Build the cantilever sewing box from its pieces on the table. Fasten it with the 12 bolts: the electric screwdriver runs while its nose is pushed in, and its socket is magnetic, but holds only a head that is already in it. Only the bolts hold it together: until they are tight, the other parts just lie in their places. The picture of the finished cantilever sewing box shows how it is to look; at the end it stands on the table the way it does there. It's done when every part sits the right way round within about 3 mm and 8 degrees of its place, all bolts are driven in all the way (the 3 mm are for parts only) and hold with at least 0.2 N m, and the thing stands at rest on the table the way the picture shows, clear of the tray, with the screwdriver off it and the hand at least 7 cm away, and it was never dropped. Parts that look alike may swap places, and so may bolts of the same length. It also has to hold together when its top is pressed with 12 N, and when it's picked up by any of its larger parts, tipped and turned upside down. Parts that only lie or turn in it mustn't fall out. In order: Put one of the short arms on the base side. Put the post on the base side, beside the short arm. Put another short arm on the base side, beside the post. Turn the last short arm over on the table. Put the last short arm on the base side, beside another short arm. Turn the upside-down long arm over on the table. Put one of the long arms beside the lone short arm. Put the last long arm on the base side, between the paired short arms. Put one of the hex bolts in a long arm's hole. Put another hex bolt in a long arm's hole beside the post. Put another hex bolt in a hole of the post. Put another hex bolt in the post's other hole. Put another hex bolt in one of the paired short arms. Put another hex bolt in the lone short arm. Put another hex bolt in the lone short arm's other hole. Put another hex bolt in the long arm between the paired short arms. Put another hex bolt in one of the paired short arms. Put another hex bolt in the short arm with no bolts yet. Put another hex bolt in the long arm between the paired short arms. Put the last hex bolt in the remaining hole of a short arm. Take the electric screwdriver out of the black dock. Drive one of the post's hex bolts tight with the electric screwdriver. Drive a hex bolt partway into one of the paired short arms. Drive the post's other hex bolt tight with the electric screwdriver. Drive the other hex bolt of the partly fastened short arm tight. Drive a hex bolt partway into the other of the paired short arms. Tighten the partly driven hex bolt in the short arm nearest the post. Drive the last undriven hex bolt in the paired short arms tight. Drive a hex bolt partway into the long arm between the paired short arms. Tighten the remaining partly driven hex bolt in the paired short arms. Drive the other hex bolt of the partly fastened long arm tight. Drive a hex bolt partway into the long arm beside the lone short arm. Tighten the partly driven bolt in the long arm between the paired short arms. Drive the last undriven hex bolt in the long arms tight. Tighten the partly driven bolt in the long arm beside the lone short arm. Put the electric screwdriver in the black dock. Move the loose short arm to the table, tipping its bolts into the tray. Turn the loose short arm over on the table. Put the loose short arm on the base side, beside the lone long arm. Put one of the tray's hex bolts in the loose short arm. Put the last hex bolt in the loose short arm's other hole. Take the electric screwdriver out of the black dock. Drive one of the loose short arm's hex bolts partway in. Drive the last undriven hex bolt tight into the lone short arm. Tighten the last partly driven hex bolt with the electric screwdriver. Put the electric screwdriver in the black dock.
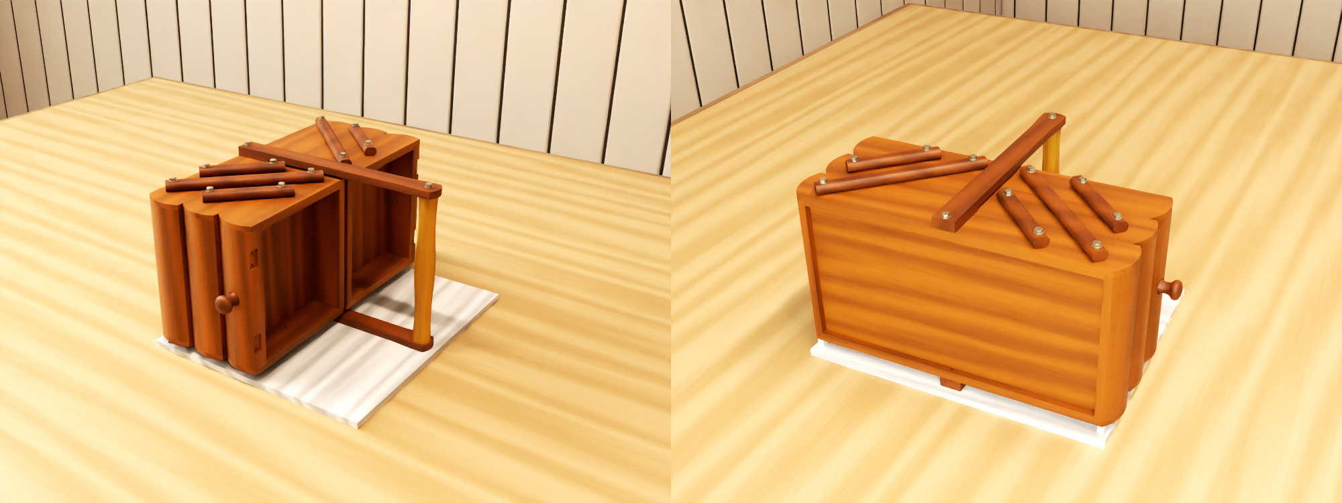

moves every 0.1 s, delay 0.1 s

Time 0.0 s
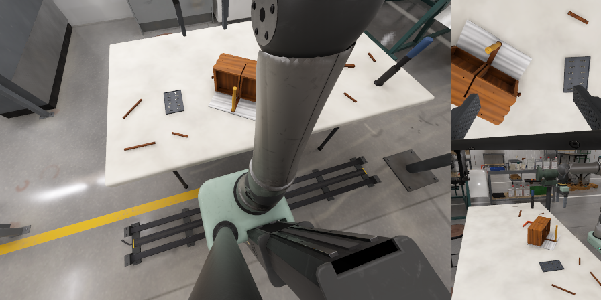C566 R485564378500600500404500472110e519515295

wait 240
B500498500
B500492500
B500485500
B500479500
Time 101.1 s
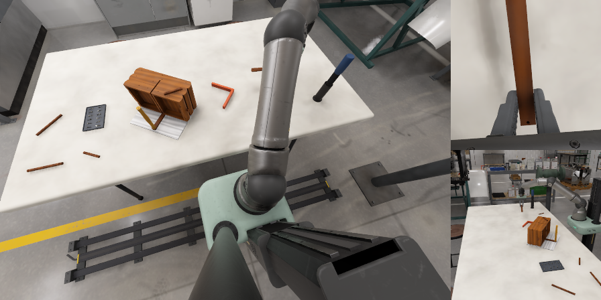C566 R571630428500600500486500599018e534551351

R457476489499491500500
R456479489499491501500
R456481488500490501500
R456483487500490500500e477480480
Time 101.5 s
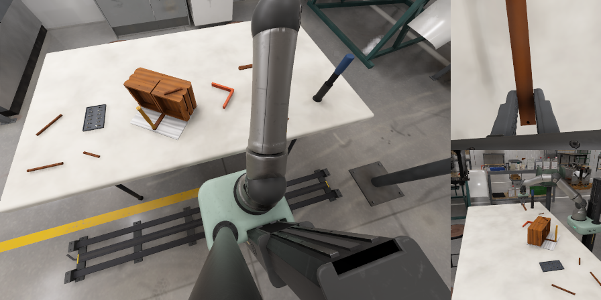C566 R552621423500600500472500596018e524541342

R455484487499490500500
R454485487499490500497
R454486487500490500497
R453486488500490500497
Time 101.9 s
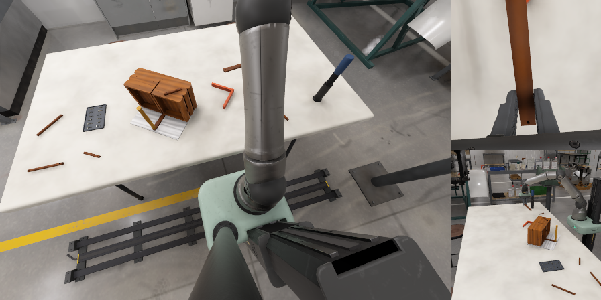C566 R532615417500600500457500590018e515534333

R453487488500490500497
R453489487500490500497
R452489486499490500497
R452490488499490500497
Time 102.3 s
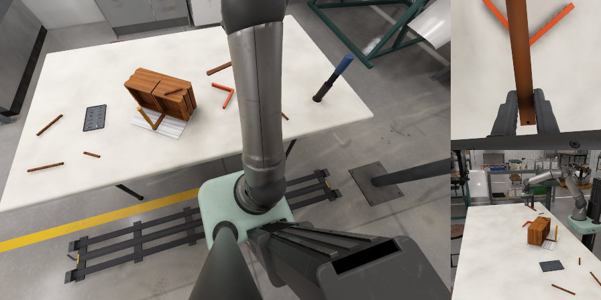C566 R513611412501600500445501584018e510530325

R452491488500490501497
R454491488500490501497
R454492487500489500500
R452494487500489500497
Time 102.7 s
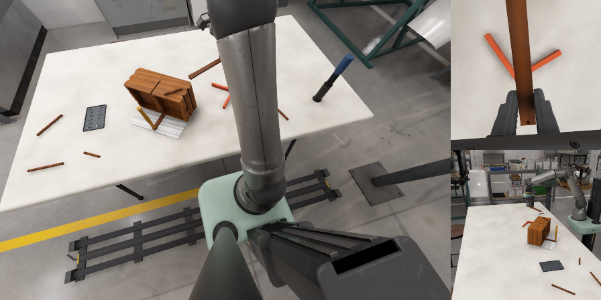C566 R490606406500600500431500572018e505528319

R451494487500490500500
R451494487500490500497
R451494486499490501497
R451495486499489501497
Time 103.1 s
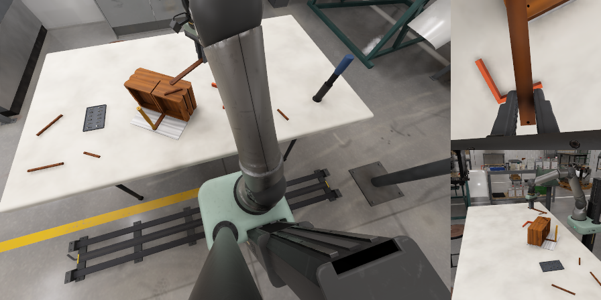C566 R471604400500600500422500563018e499528316

R452497488500489500497
R452499488500490500500
R452500488500490500500
R455502488500490500500
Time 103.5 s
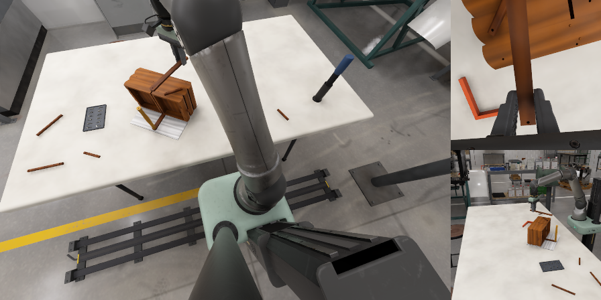C566 R447603394501600500412501547018e492531316

R458505488500491501500
R464507490500492501500
R470510492500493500500
R478514494500495500497
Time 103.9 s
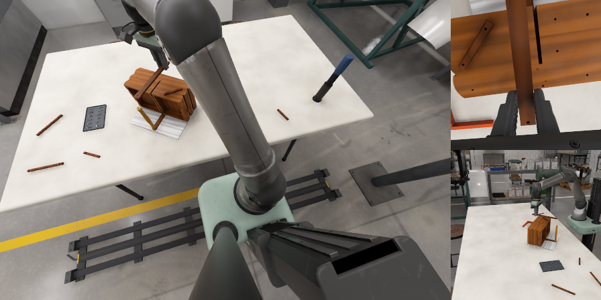C566 R434606390500600499407501538018e485535317

R486515497500497500497
R494514498500499500497
R498510499500500501497
R500505499500500501497
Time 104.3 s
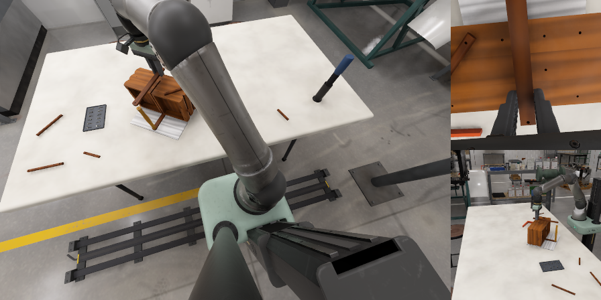C566 R430612389500600499406500535018e483537318

R500501500500500500497
R500499500500500500497
R500500500500500500497
R500500500500500500497
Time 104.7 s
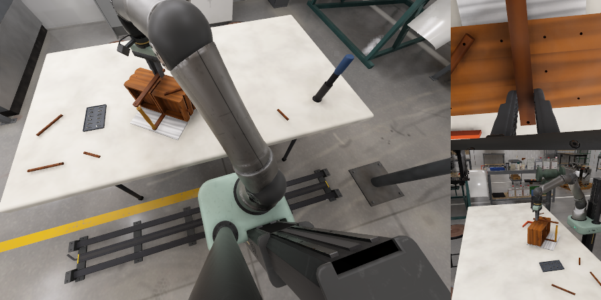C566 R430612389500600500406500535018e483537318

R500500500500500500497
R500500500500500500497
R500500500500500500497
R500500500500500500497
R500500500500500500497
R500500500500500500497
R500500500500500500497
R500500500500500500497
R500500500500500500497
R500500500500500500497
R500500500500500500497
R500500500500500500497
R500500500500500500497
R500500500500500500497
R500501500500500500497
R500502500500500500497
R500504500500500500497
R500504500500500500497
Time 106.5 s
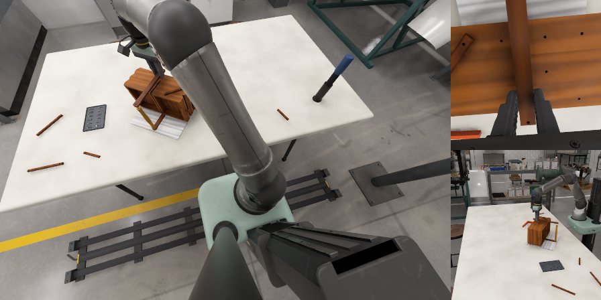C566 R430613389500600500406500535018e483537318

R499504500500500500497
R499505500500500500497
R499504500500500500497e496501498
R500503500500500500497
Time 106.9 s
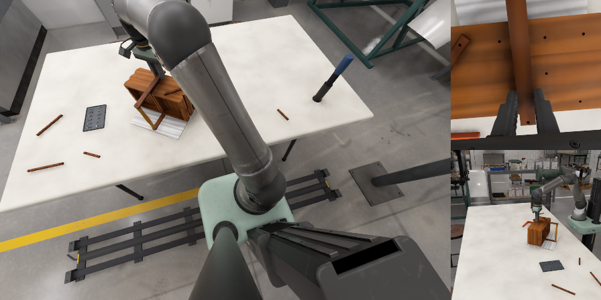C566 R430615389500600500406500535018e482538318

R500503499500500500497
R501503500500500500497
R500502500500500500497
R500502500
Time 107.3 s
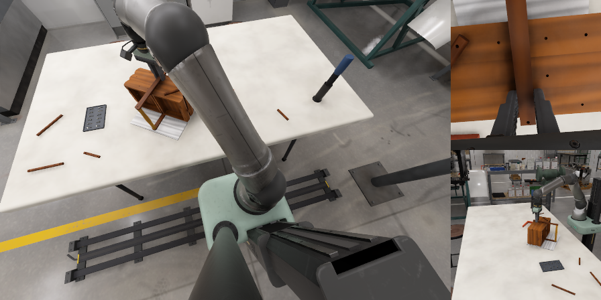C566 R430616389500600500406500535018e481538318

R499502500500500500497
R499501500500500500497
R500500500500500500497
R500500500500500500497
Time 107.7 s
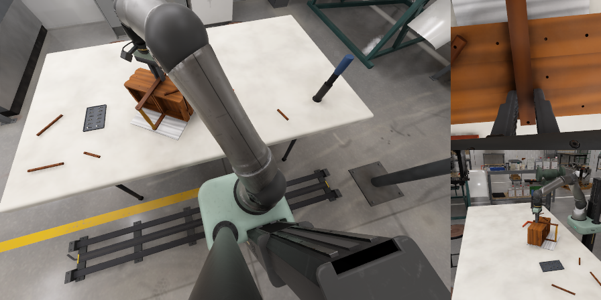C566 R430617389500600500406500535018e481538318

R500500501500500500497
R500500500500500500497
hold
hold
hold
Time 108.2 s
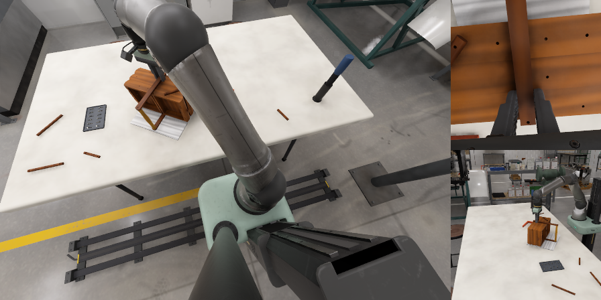C566 R430617389500600500406500535018e481538318

R500500500500500500497
R500500500500500500497
R500500501500500500497
R500500500500500500497
R500500500500500500497
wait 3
R500500500500500500497
R500500500500500500497
R500500500500500500497
R500500500500500500497
R500499500500500500497
R500499500500500500497
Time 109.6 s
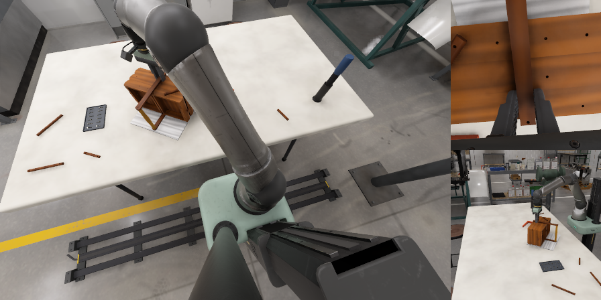C566 R430617389500600500406500535018e481538318

R500500500500500500497
R500500500500500500497
R500500500500500500497
R500500500500500500497
R500500500500500500497
R500500500500500500497
R500500500500500500497
R500500500500500500497
R500500500500500500497
R500500500500500500497
R500500500500500500497
R500500500500500500497
R499500500500500500497
R499501500500500500497
R500503500500500500497
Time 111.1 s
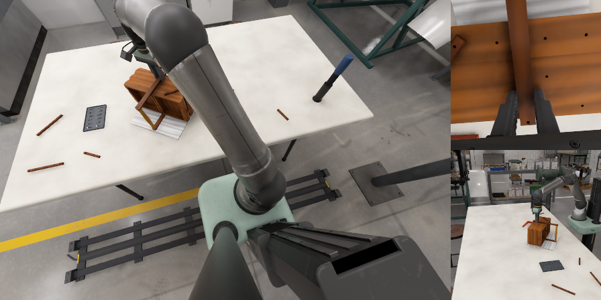C566 R429617389500600500406500535018e481538318

R501504500
R500502500
R500500500
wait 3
R500500500500500500497
R500500500500500500497
R500500500500500500497
R500500500500500500497
R500500500500500500497
R500500500500500500497
R500500500500500500497
R500500500500500500497
R500500500500500500497
R500500500500500500497
R500500500500500500497
R500500500500500500497
R500500500500500500508
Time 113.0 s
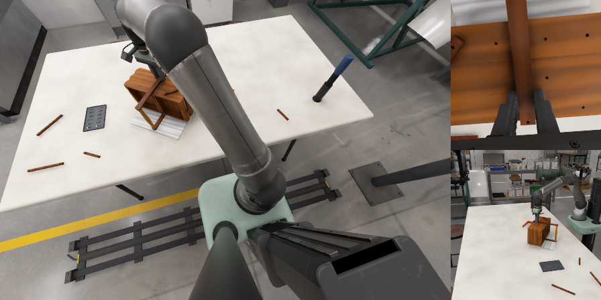C566 R429618389500600500406500535018e481538318

hold
hold
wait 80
R500497500
R500491500
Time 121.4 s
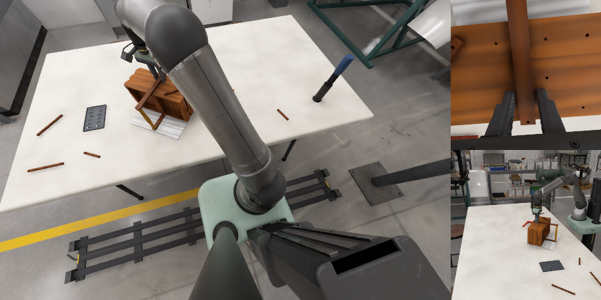C566 R429617389500600500406500535026e481538318

R503485500
R509482499500499500500
R518482497500497500500
R529486496500494500500
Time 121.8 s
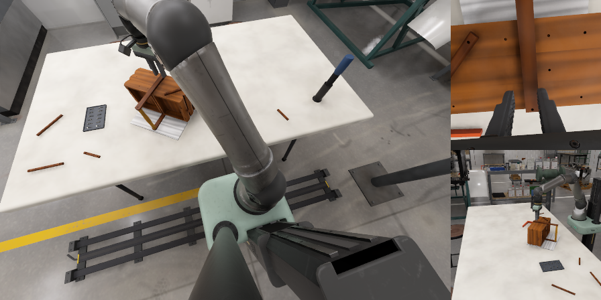C566 R435609388500600500405500532026e485535316

R539490495500492500500
R545493494500491500500
R548495493500491500530
R549498494499491500500
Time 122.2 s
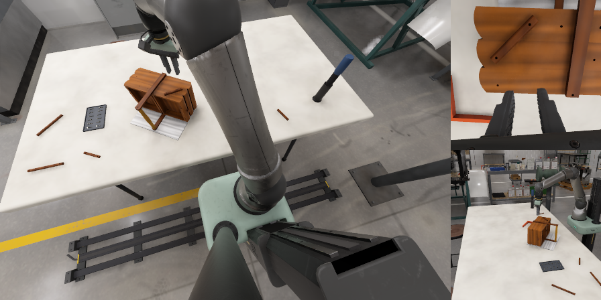C566 R455607386500600500402500519053e496526310

R549501494499491499500
R548503493500491499500
R547503492500491500500
R548504492500491500500
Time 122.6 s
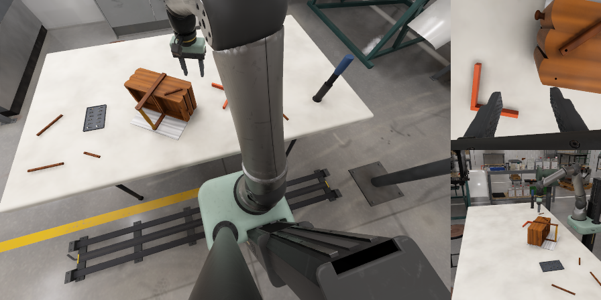C566 R476608383500600500400500505056e507520304

R548505492500491499500
R548506492500491499500
R549506493500491500500
R550507493500491500500
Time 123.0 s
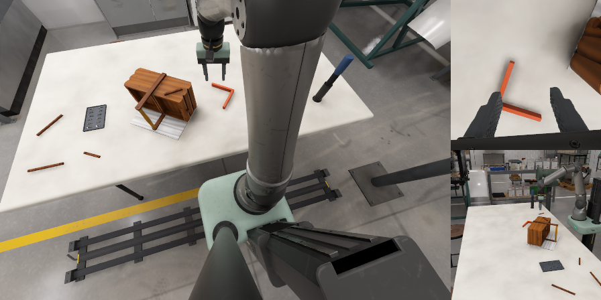C566 R498611380500600500400500491056e516517299

R549509493499491499500
R548510493500491499500
R547511493500491500500
R548510493500491500500
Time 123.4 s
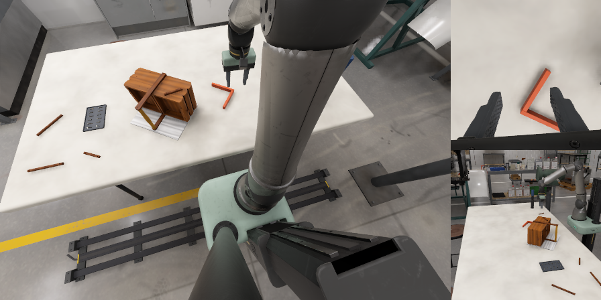C566 R519615376500600500403500477056e522516296

R547511493500491500500
R547511493500492500500
R547512494500492499500
R547514495500491499500
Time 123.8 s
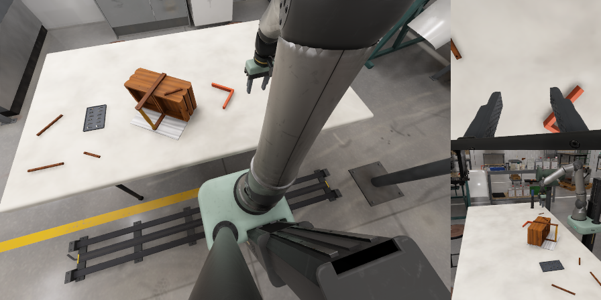C566 R540621374500600500407500464056e526515297

R547515494500491500500
R546516494500491500500
R545517494500492499500
R541518494500492499500
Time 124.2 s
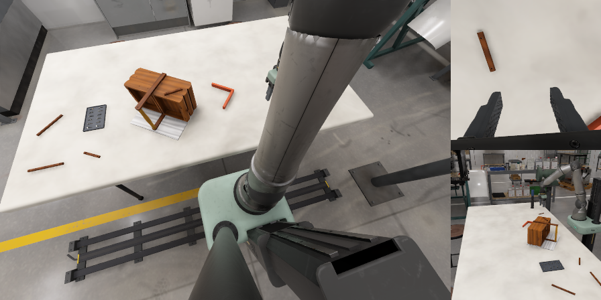C566 R558627372500600500411500454056e530517303

R537520494500493500500
R532520494500494500500
R526519495500495499500
R519518496500497499500
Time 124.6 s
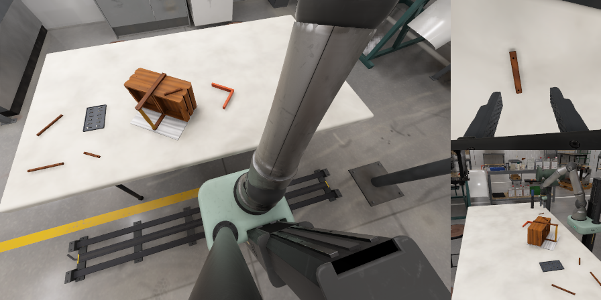C566 R572636369500600500416500445056e535520310

R512517499500498500500
R506514500
R503510500e499504508
hold
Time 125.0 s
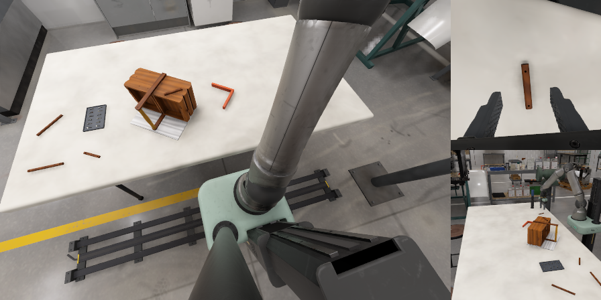C566 R576642369500600500417499444056e536522315

R500501500
hold
hold
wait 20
R500501500500500500465
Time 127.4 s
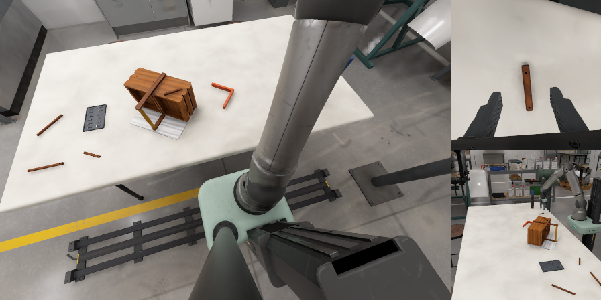C566 R576642369500600500417500444056e536522316

R498506503
R495512506
R494518507
R496522506
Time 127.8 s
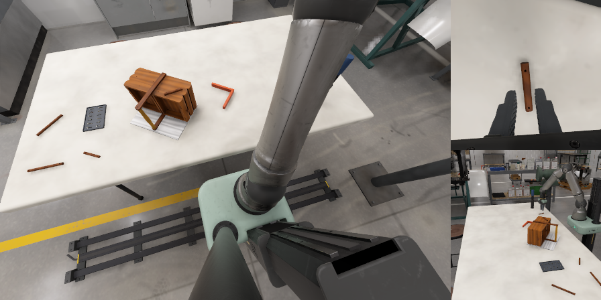C566 R574647371500600500417500444021e536525320

R498521504
R499517502
R500513500
R500509500
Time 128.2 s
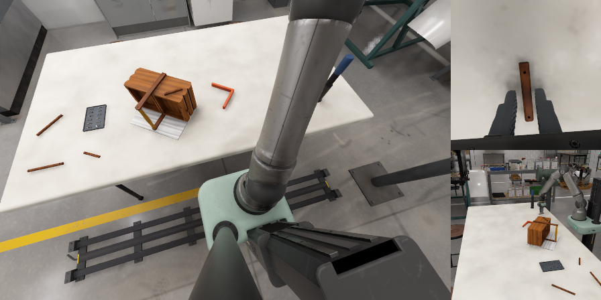C566 R574655372500600500417500444021e538528325

hold
R499501500
hold
hold
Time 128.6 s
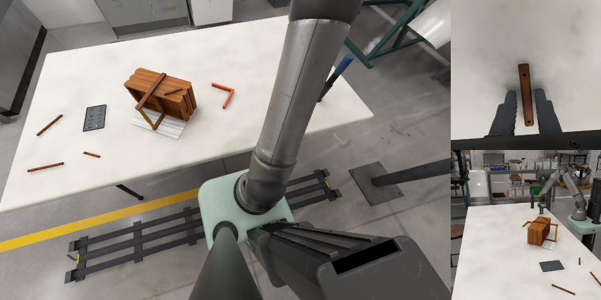C566 R573656372500600500417500444021e538528326

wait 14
R500500500500500500497
R500500500500500500509
R500500500500500500497
hold
